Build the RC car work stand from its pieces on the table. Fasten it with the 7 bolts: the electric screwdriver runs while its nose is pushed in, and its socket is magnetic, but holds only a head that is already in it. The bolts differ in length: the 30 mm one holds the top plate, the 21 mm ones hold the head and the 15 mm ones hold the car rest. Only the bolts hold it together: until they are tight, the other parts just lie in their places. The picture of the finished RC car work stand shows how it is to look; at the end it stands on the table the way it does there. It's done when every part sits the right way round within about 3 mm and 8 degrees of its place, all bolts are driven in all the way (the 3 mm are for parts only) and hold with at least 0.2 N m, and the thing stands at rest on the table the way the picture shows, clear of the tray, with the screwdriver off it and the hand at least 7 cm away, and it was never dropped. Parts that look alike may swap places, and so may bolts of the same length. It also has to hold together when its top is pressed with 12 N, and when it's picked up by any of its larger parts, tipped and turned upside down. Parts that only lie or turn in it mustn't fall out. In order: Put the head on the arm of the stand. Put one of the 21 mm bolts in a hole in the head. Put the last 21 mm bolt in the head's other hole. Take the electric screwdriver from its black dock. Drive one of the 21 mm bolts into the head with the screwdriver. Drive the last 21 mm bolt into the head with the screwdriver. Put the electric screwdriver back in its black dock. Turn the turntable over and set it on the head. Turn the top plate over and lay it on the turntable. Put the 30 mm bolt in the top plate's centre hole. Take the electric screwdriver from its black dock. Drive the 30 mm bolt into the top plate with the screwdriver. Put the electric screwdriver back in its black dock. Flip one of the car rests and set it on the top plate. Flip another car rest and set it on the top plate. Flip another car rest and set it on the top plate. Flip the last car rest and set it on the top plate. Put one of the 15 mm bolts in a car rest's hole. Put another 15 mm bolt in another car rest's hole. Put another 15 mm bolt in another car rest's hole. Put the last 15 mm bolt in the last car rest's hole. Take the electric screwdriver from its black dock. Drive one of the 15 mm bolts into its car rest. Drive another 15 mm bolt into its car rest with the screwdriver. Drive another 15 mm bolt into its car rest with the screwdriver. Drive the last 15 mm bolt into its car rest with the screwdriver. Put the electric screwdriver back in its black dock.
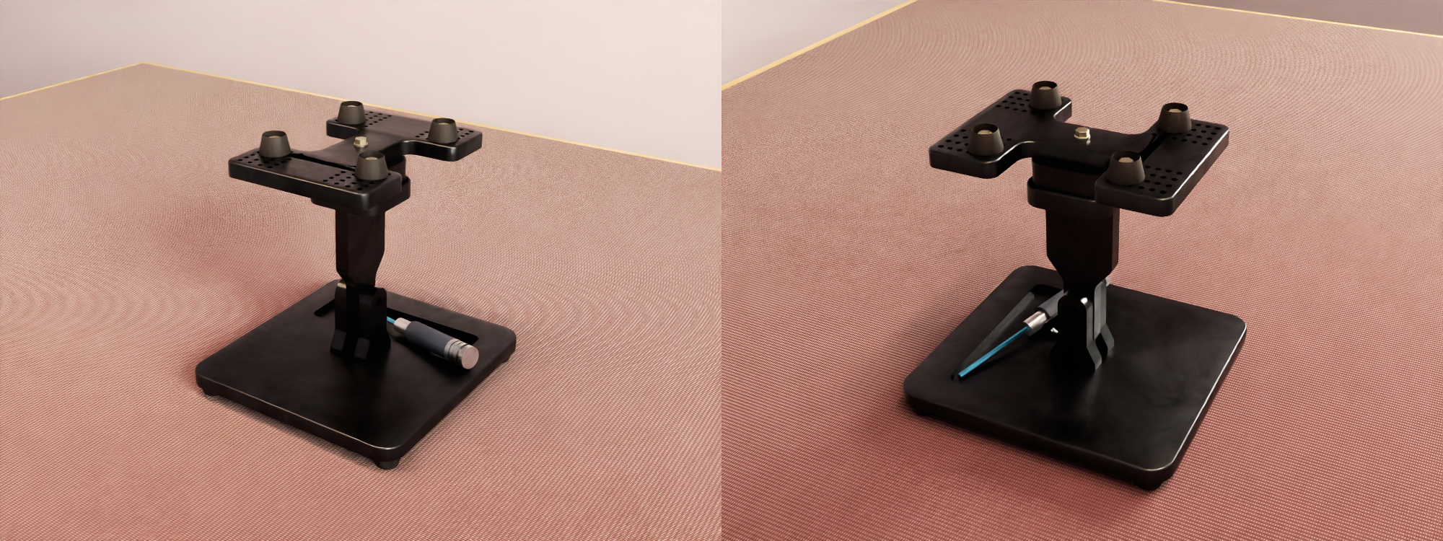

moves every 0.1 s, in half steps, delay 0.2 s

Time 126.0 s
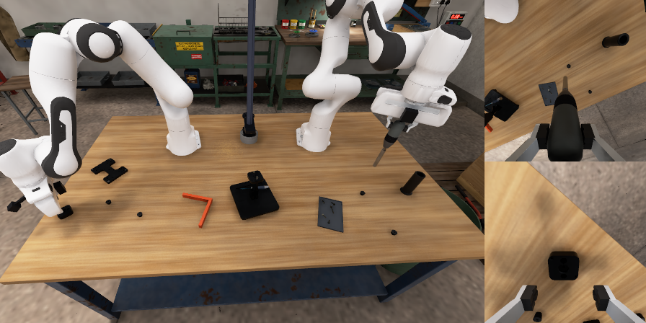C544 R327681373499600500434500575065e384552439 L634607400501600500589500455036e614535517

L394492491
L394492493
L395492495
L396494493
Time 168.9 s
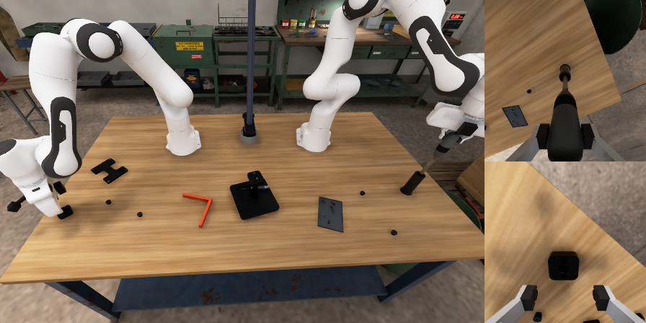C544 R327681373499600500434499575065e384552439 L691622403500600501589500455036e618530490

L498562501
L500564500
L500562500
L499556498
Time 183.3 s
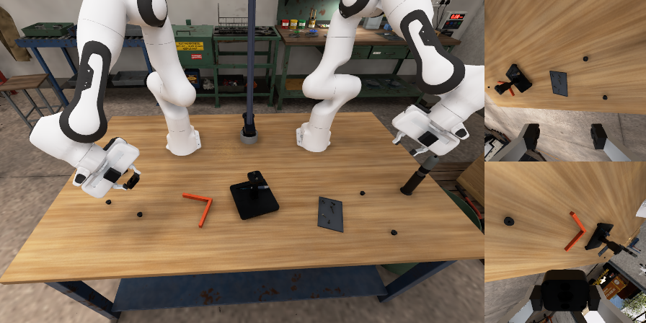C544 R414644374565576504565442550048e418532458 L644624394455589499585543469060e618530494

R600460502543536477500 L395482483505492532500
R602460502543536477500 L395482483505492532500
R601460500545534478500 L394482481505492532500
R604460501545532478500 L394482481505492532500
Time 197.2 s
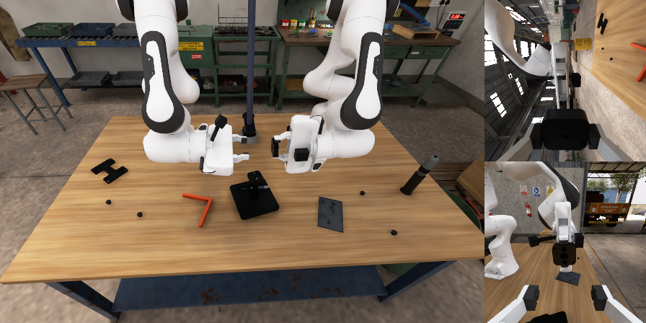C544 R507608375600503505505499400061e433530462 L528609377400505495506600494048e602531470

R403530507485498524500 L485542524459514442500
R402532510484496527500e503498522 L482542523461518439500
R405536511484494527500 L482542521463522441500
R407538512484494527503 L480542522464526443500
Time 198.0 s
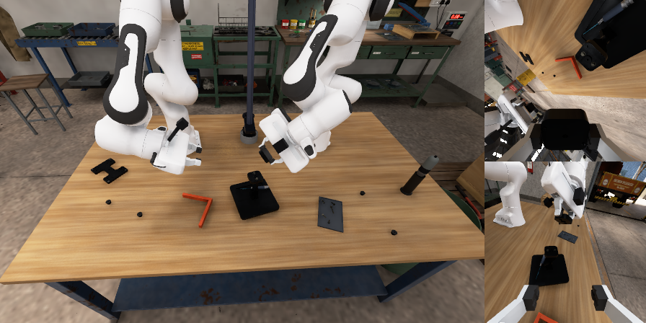C544 R469620379593535505513480403064e432529470 L523626386431573498559554440048e601529478

R407540519486492528500 L485544518483542444500
R405542519486492526500 L486544515488542445500
R406542521486490526500 L491542511492538450500
R406542521488490527500 L492538509495532460500
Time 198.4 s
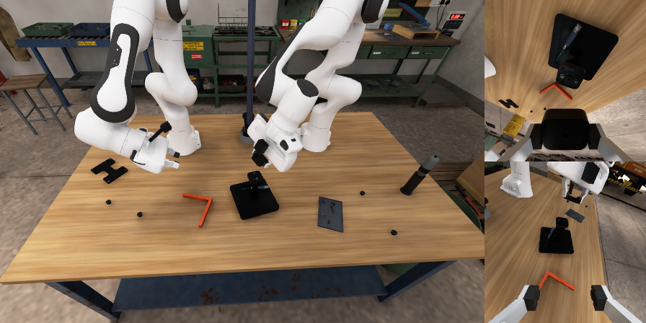C544 R449629382585553505522473406060e431529472 L520635389467594499553518417048e595530474

R408542522488490527500 L496528506497524472500
R409542524488490527500 L497520503501514483500
R408542527488488527500 L500510500501506491500
R408544527491488528503
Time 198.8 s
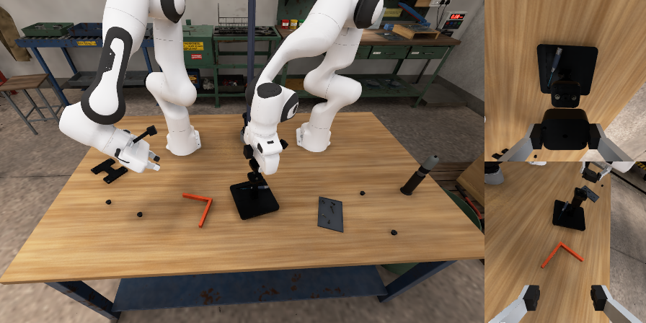C544 R429637387574568504534468411060e429529472 L518643391496600499534501406048e589533468

R408544527491488528500
R408544529491488528500
R409546531490488527496 L500500500
R412546532490488527500
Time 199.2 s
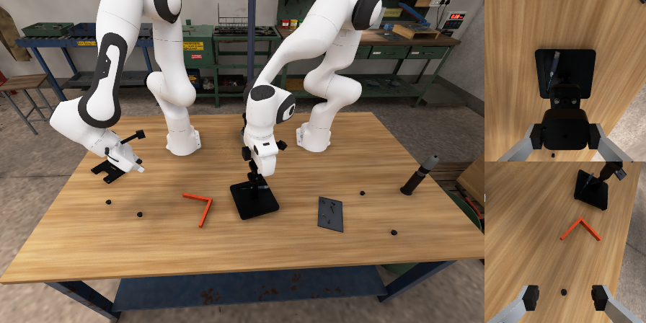C544 R413645392561579504545469417061e427529471 L518644391500600500532500405048e588533467

R414546533492486528500
R413546536493486530500
R413548536493486530500
R413548538492486528500
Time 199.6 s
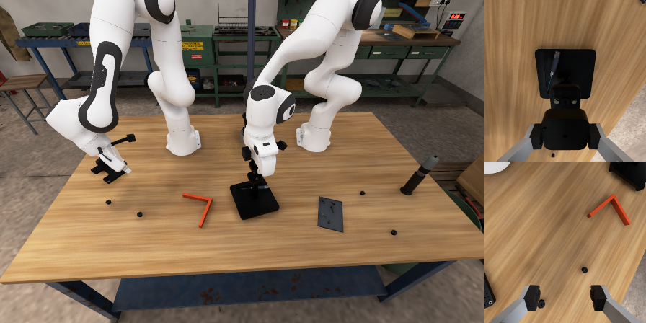C544 R394654398546589502558472424059e423529469 L518644391500600500532500405048e588533467

R415548537494486527500
R414548539495486529500
R418552538497486528500
R422556539496486527500
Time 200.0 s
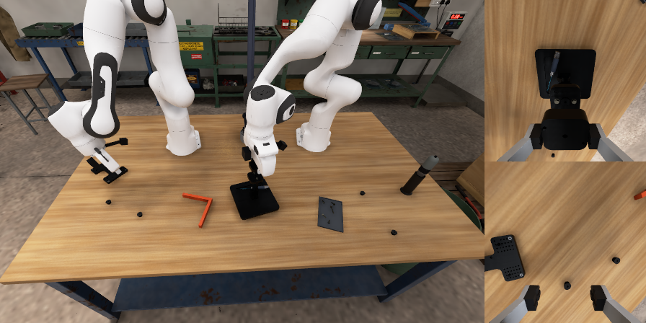C544 R376664406528596502571481432059e416530465 L518644391500600500532500405048e588533467

R433554533496486525500
R442550528497488522500e441522475
R460540520499492515500
R475528513499496509500
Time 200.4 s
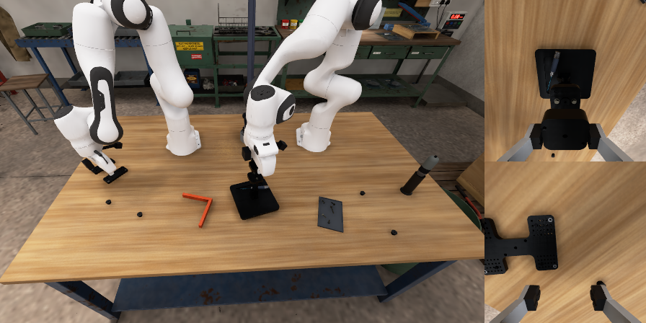C544 R358676414508600501581494441059e406533459 L518644391500600500532500405048e588533467

R487514504498498507500 L500500500
hold
hold
hold
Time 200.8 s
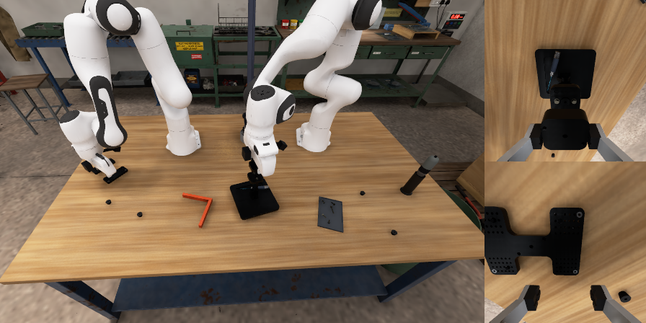C544 R351682417500600500583500445059e398537456 L518644391500600500532500405048e588533467

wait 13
L500502500
L500510500
L500522500
L500534500
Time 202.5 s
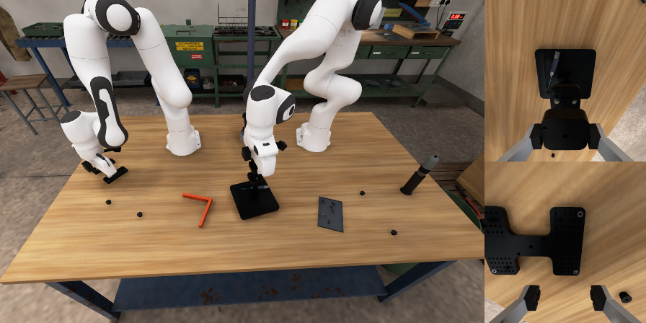C544 R351682417500600500583500445059e398537456 L518644391500600500532500405048e588533467

L499538498
L500534500
L500522500
L500514500
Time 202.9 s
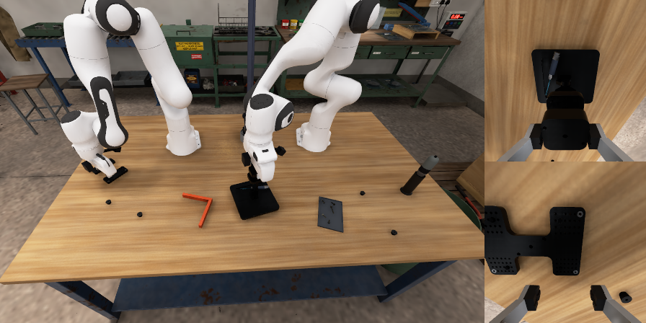C544 R351682417500600500583500445059e398537456 L518651391500600500532500405048e586535463

L499512498
L500512500e489502499
L500510500
L498508501498500501500
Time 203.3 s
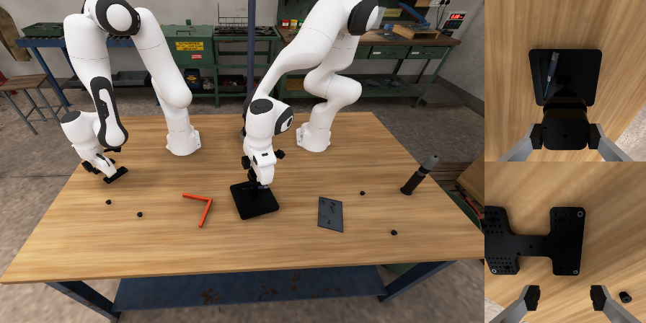C544 R351682417500600500583500445059e398537456 L518655391500600500532500405048e584536462

L500506500
hold
hold
hold
hold
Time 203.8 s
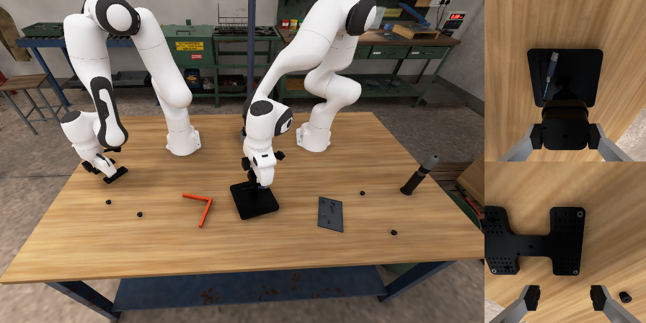C544 R351682417500600500583500445059e398537456 L518656391500600499532500405048e583536462

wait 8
L500502500500500500514
L500502500500500500511
hold
hold
hold
L500492500
L500484500
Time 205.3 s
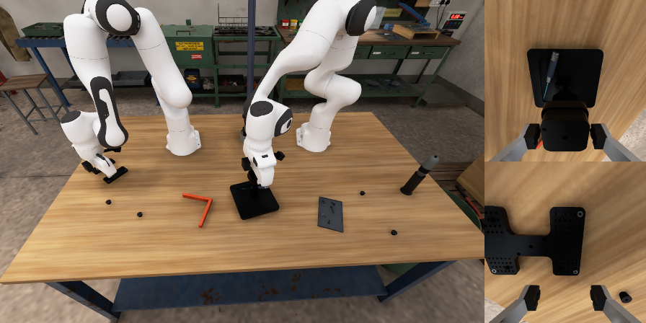C544 R351682417500600500583500445059e398537456 L518656391500600500532500405059e583536461

L500470500
L500462500
L497454499
L500458500
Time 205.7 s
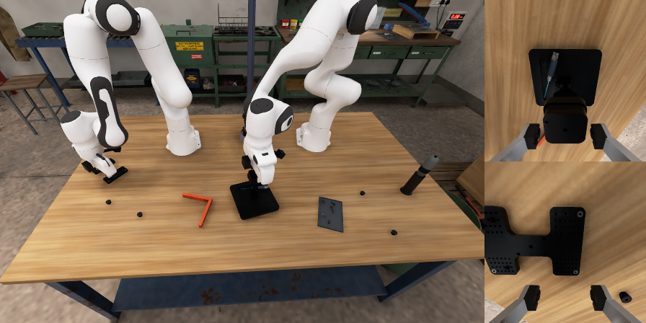C544 R351682417500600500583500445059e398537456 L518653391500600500532500405059e584535463

L500468500
L500482500
L500492500
hold
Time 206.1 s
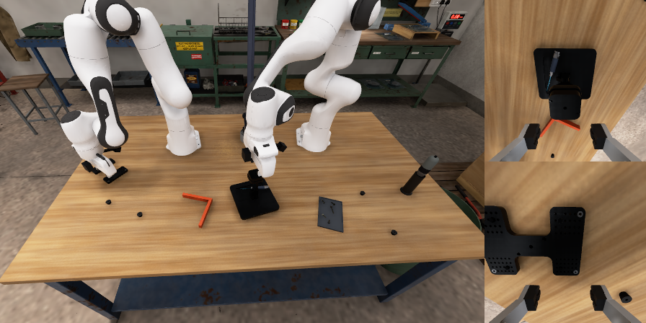C544 R351682417500600500583500445059e398537456 L518645391500600499532499405059e588533467

hold
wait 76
R500502500
R500508500
R500520500
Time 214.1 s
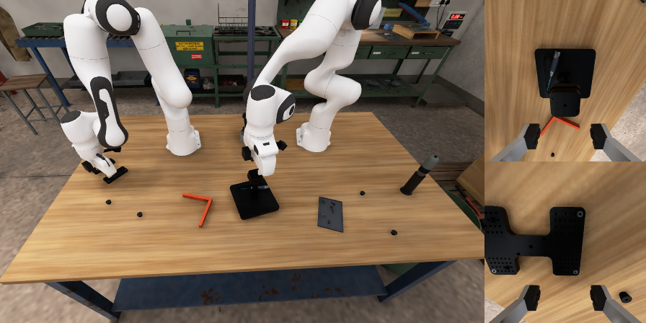C544 R351682417500600500583500445059e398537456 L518644391500600499532500405059e588533467

R502534499500502500500
R502542499
R502542499
R500534500
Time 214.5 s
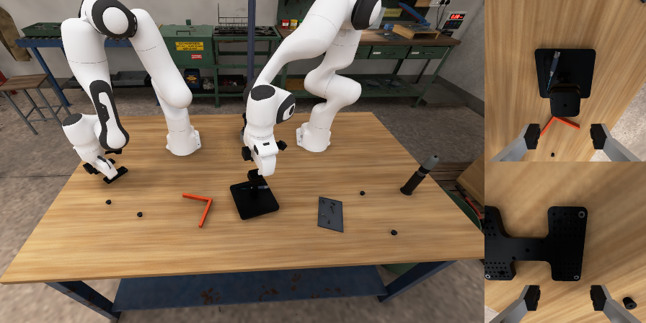C544 R351686417500600500583500444059e395539453 L518644391500600499532500405059e588533467

R499520498
R500510500
R502504499
hold
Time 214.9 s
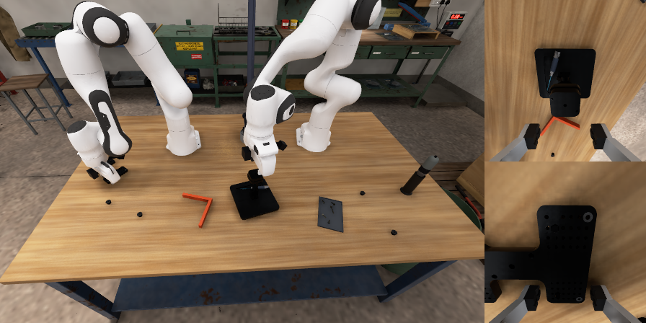C544 R352693417500600500583500444059e390544448 L518644391500600499532500405059e588533467

hold
R500500500500500500460
R500500500500500500460
R500500500500500500460
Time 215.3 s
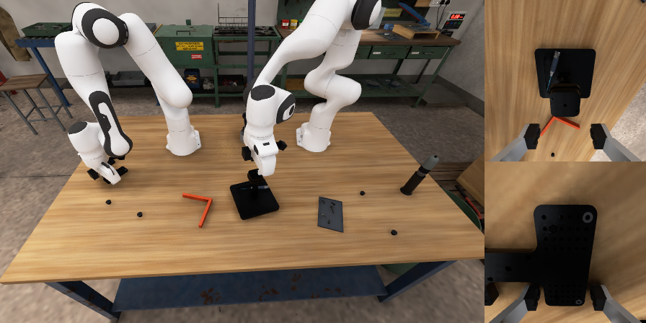C544 R352693417500600500583500444059e389544448 L518644391500600499532500405059e588533467

R500500500500500500460
R500500500500500500490
R500500500500500500490
R500500500500500500490
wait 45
R504492499500502500500
R508484497501502497500
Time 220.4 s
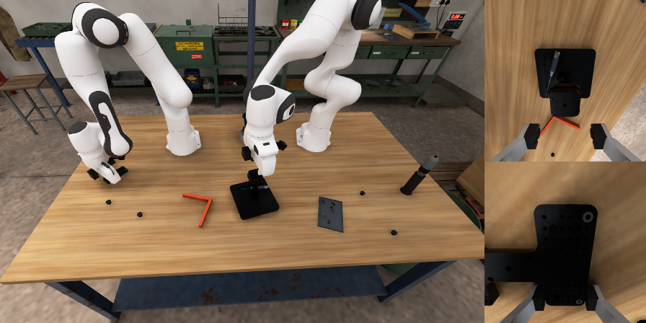C544 R352693417500600500583500444043e389544448 L518644391500600499532500405059e588533467

R518468490502506493500
R533452485503510491500
R551442476504516486500
R566440471504520480500
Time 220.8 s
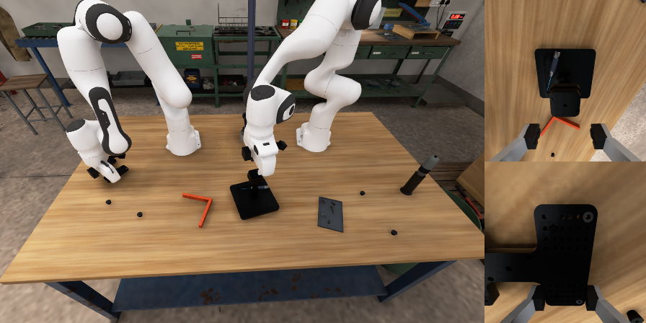C544 R355689416503600500581497441043e392542450 L518644391500600499532500405059e588533467

R575442466505524477500
R581446464506526475500
R585450463508524474500
R587452462510524473500
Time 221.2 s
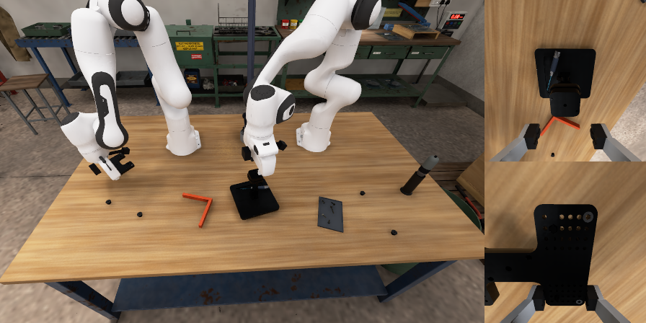C544 R366679411514599500571490430043e405534457 L518644391500600500532500405059e588533467

R589454464511524475500
R592456465512524473500
R590456466512522473500
R590458466513522475500
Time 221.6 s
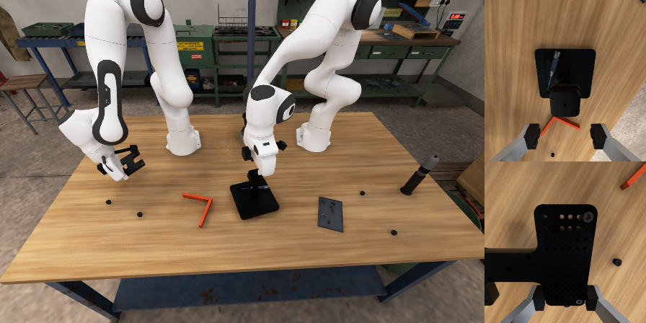C544 R387668402533594502552483416043e416531461 L518644391500600500532500405059e588533467

R590460468514522474500
R593460469516522473500
R593460469516522473500
R593462469516520473500
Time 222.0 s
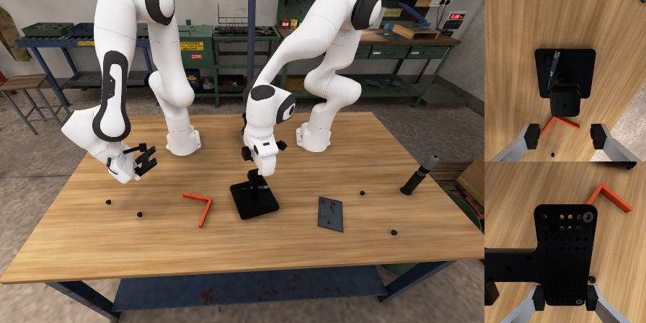C544 R406660396550587503533484407043e423530464 L518644391500600499532500405059e588533467

R594464471516518473500 L500494500501496502500
R594462473519520475500 L502488499500492506503
R594462473519520475500 L505478496501480516500
R596462472521518474500 L508468493504468524500
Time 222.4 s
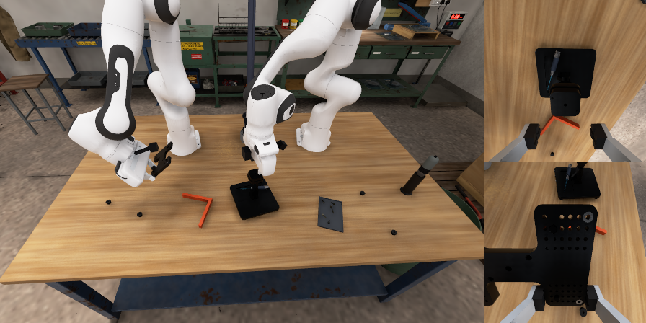C544 R423653390563578504518490402043e426530466 L518643391499600500533500406059e588533467

R597464474521516474500 L511460490507454534495
R597464476521516474500 L516458490510444543500
R598464478523516473500 L520458489517440549500
R596464478525514473500 L521460487521440550497
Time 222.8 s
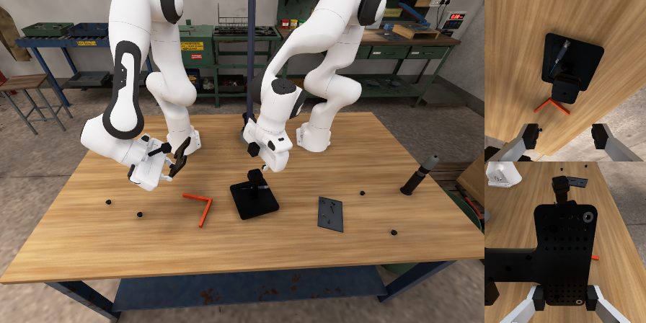C544 R445645384577564504502505400043e428530465 L520636390479598500556512418058e593531471

R597466480525512473500 L522462484527442550500
R597468482523512475500 L522462484532444551500
R597468482523512475500 L524462483537448549500
R596468485525512475500 L524462483542452549500
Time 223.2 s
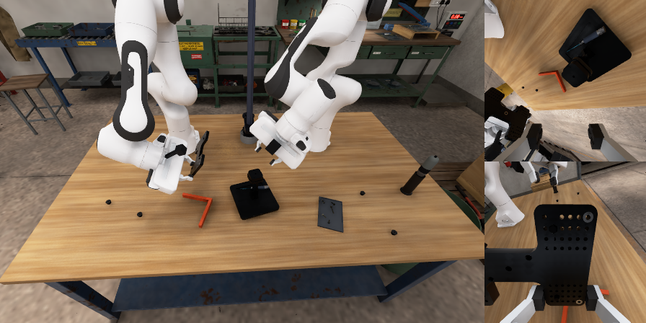C544 R466638380587548506494522403043e429530463 L524628387445584499574548453054e600529477

R594468485527510474500 L525462481546456550500
R597468486527508474500 L527462480549460551497
R597470486527508474500 L527464480553466552507
R599470488528508476500 L525464481556472553500
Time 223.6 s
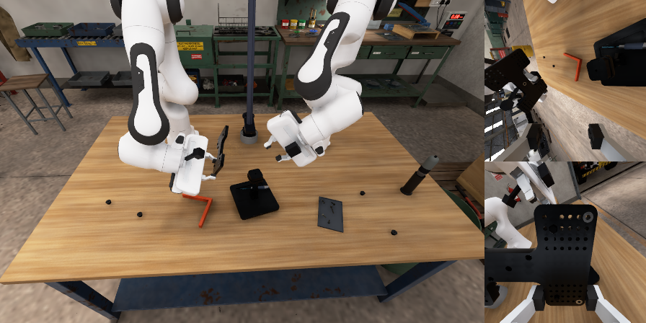C544 R486632376595532506492541409043e430531459 L529620383420559497560580499054e605529479

R599472488528506476500e495512460 L523464480560478552500
R600472490525504475500 L518462479560484552500
R590476491524504477500 L512466479556488547500
R580482494521502480500 L502472482548492541500
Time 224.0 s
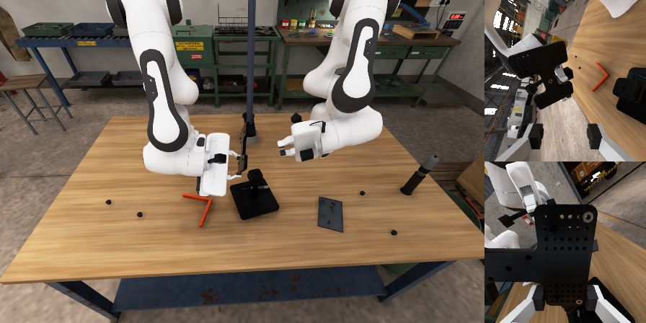C544 R507626374599515506496560420043e430533452 L534612379404527496523587544051e606529477

R560488497515502487500 L496480487533498529500
R539492497509502490500 L491488492521500518500
R520494497 L492494496510502509500
hold
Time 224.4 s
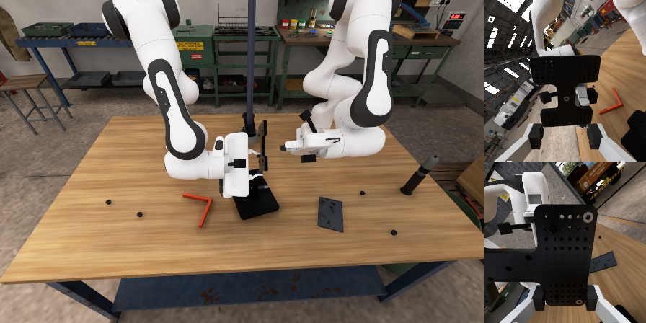C544 R522623373600502506503570428043e429536443 L535607376400503495499573569051e605530471

R502498499 L498500501501500502500
hold
hold
hold
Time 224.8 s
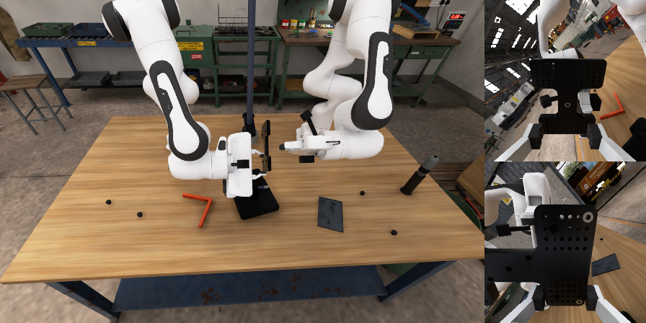C544 R523622373600501505503570429043e429537442 L534606375400500495497570571051e604531469

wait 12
L497500499
L492502501
L481502500
L471502501
L465502501
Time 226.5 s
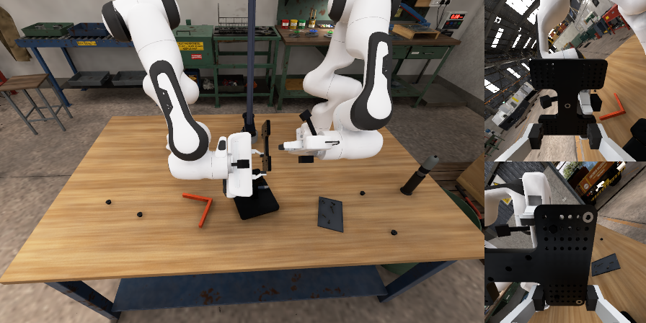C544 R523622373600501505503570429043e429537442 L533606375400500495497571571051e604531469

L462502500
L464502499
L470502499
L481500500
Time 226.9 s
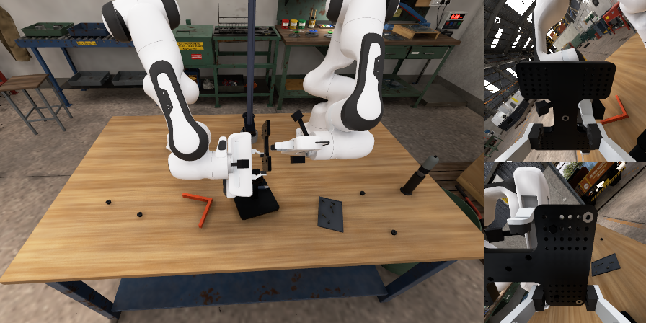C544 R523622373600501505503570429043e429537442 L526607376400500496497571571051e601531468

L489498499
hold
hold
L500500500500500500460
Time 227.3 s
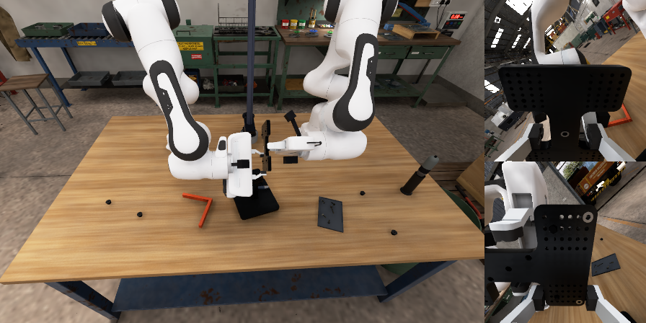C544 R523622373600501505503570429043e429537442 L522607375400500496497571571051e600531467

L500500500500500500460
L500500500500500500460
L500500500500500500467
R500500500
